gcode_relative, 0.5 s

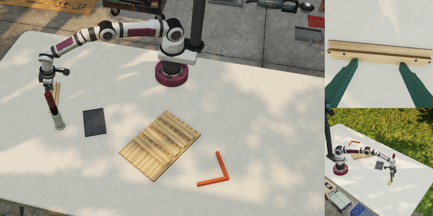R 287 -536 20, 6 -16 -98, 94 34 0, 80. Camera 1216 227 1241, -62 -14 -77, -23 97 1

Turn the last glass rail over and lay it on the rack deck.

G91 G1 X-6.0 Y18.0 Z1.2
